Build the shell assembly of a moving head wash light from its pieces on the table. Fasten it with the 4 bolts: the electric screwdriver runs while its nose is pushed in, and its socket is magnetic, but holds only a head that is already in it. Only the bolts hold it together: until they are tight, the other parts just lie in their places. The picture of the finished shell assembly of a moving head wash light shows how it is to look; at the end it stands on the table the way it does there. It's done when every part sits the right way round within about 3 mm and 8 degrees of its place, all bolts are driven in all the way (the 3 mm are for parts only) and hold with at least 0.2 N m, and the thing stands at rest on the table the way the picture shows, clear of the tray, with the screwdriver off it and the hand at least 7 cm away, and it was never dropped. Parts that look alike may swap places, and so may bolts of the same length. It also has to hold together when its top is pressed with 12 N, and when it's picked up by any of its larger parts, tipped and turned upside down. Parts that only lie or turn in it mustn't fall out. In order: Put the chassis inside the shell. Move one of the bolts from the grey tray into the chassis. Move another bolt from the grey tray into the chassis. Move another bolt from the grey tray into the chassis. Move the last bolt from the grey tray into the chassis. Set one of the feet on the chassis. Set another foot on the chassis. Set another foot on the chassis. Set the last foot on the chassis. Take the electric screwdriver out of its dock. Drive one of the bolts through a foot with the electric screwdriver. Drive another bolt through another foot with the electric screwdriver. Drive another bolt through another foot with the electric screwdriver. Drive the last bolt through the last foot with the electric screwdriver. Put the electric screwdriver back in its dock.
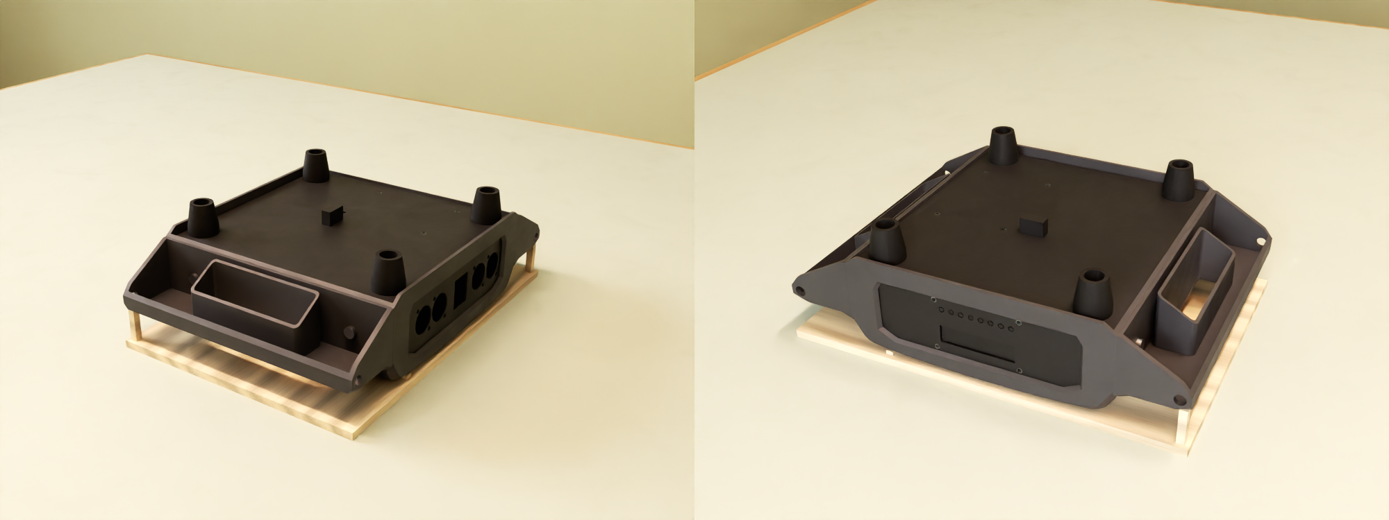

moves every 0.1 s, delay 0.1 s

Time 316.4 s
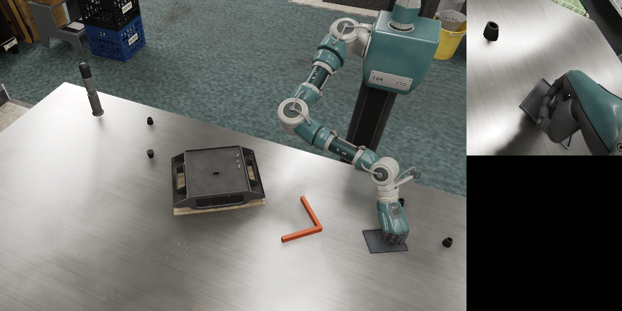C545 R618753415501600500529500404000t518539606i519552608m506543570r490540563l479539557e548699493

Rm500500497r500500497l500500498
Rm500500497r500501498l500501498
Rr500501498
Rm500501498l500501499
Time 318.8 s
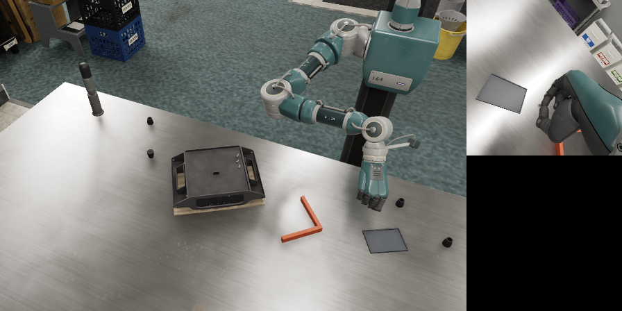C545 R596722423501600500488500401000t518539606i519551608m507544564r490542558l479541552e533685499

R467499514500519500500
R466500514501519501500
R466500514501519501500e488497515
R466500515501518500500
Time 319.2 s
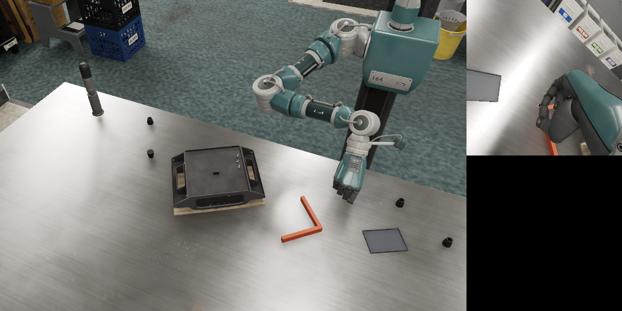C545 R581722429501600499461500408000t518539606i519551608m507544564r490542558l479541552e528686506

R465499516500518500500
R466500516500519501500t500503499
R467500514500519501500
R468500514500519500500e491497514
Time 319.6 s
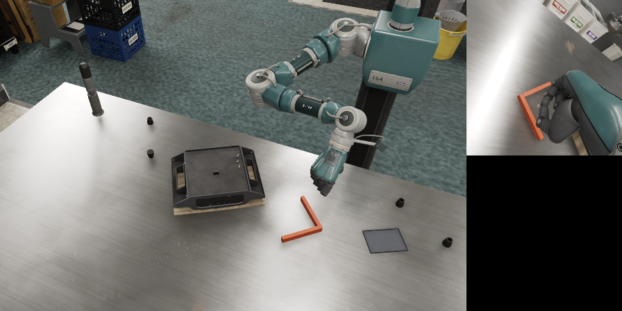C545 R566722435501600499438500421000t518539606i519551608m507544564r490542558l479541552e523686513

R467500515501519500500
R466498515501519501500
R466497514500519501500
R466498514500519501500
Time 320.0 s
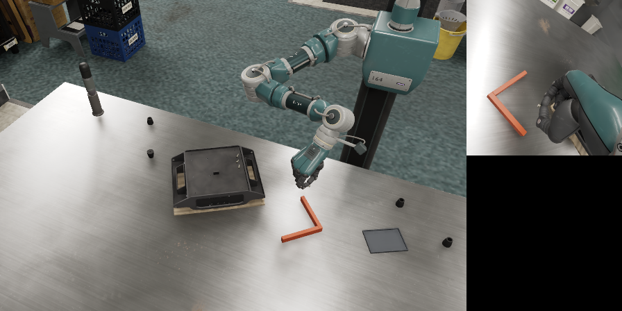C545 R551722440500600500419500441000t518539606i519551608m507544564r490542558l479541552e519685519

R466500514500519500500
R467502513500519500500
R469502513500518500500e495497511
R469500514500519501500
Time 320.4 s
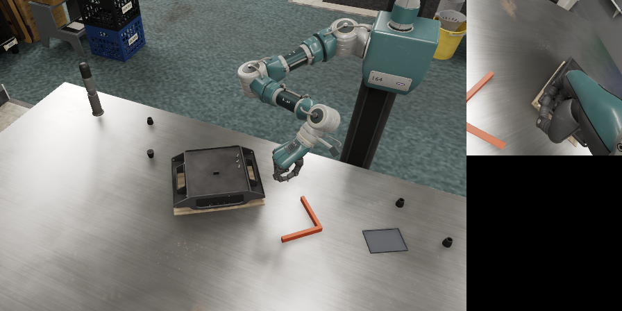C545 R537722446501600499406500466000t518539606i519551608m507544564r490542558l479541552e516685525

R468498514500519501500
R467498514501519500500
R467498515501519500500
R467499515500519501500e496495510
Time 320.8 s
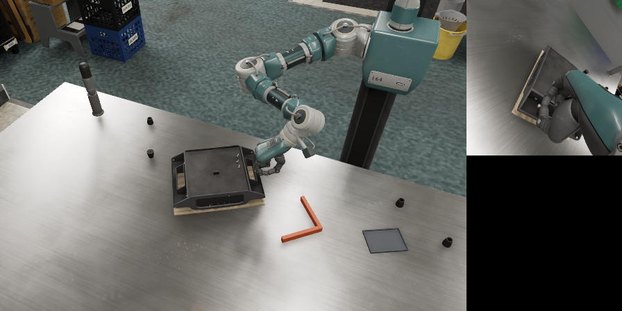C545 R523722451500600500400500492000t518539606i519551608m507544564r490542558l479541552e514684529

R466501515500518501500e495489510
R466502514500518500500
R466502514500518500500e497494507
R472508512500515501500
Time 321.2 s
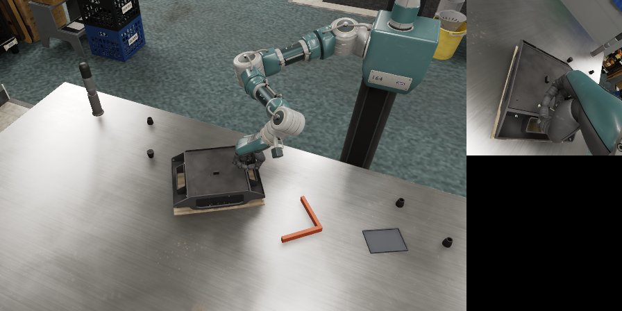C545 R508722457500600500402500519000t518539606i519551608m507544564r490542558l479541552e513681533

R480514509500511501500
R491517506500507500500
R498512503
R501507501
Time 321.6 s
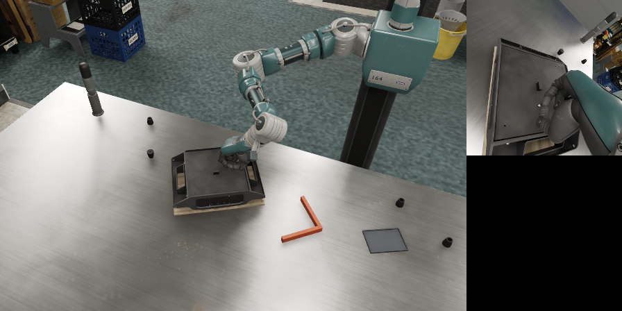C545 R498727461500600500407500536000t518539606i519551608m507544564r490542558l479541552e512682534

hold
hold
hold
hold
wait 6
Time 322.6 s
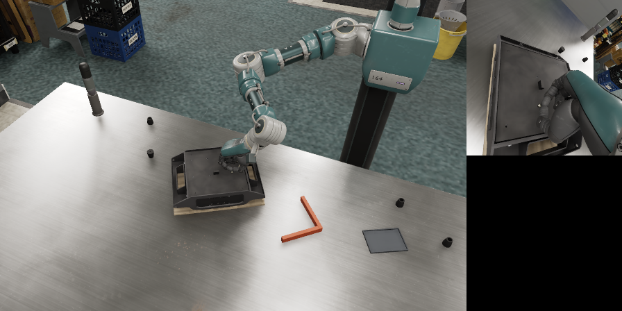C545 R498729461500600500407500536000t518539606i519551608m507544564r490542558l479541552e513683534

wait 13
R503500502
R507502504
R512505507500500501500
R517508509
R516509508
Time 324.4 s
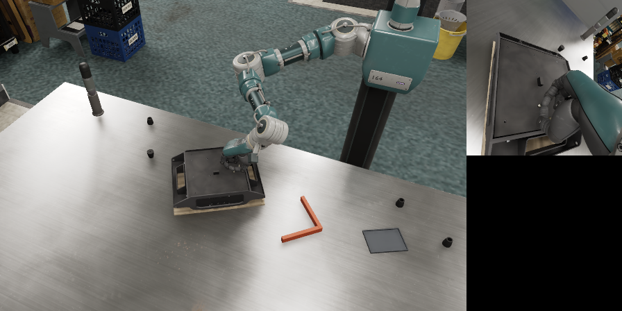C545 R501731463499600500407499536000t518539606i519551608m507544564r490542558l479541552e513684536

R510508505
R505506502
hold
hold
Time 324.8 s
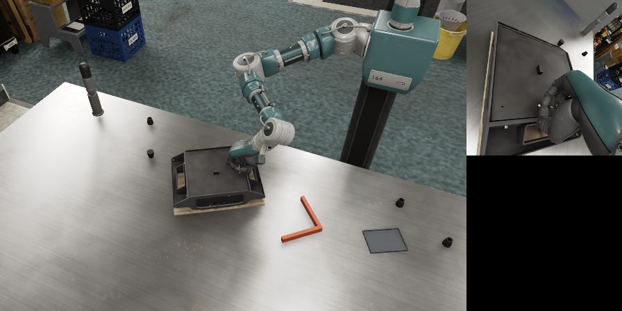C545 R505734465499600500407499536000t518539606i519551608m507544564r490542558l479541552e513685537

hold
hold
hold
Rt500502499i501497498
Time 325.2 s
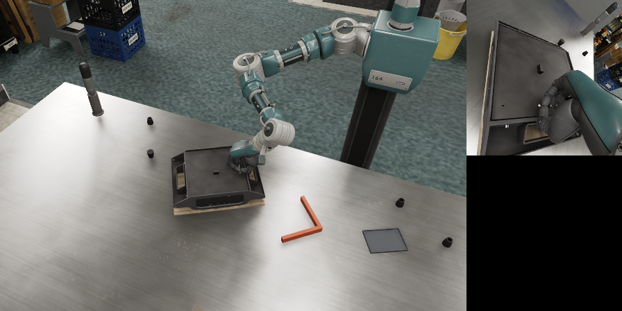C545 R505734465499600500407499536000t518539606i519551608m507544564r490542558l479541552e513685537

Rt500501500i500499500
Rt500499500i500501500
Rt500498500i499502500
Rt500497500i500503500
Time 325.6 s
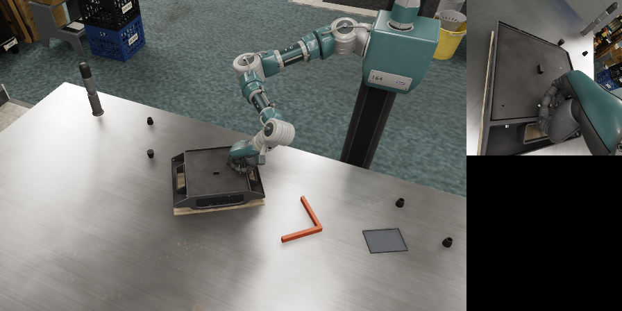C545 R505734465499600500407499536000t518538606i519552608m507544564r490542558l479541552e513685537

Rt500494500i499508500m500500502r500500502l500499502
Rm500499505l500498503
Rt500498500i499505500m500500506r500497504l501497503
Rm500500506r500497504l501498503
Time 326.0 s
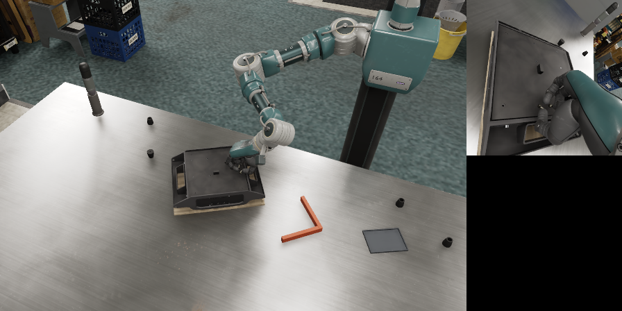C545 R505734465499600500407499536004t518533606i518559608m507544568r490541560l479540555e513685537

Rm500500505l500500502
Rm500500502r500500502l500500502
Rm500500502
Rr500501501l500500502
Rr500501501
Rr500501501
